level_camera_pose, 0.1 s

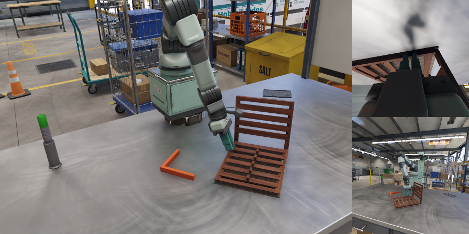R 172 623 986, 32 94 -14, 40 -1 91, 11. Camera 656, -3 44 90, 100 6 0
R543656496532594486540499591011

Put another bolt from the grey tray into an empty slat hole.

R543654497
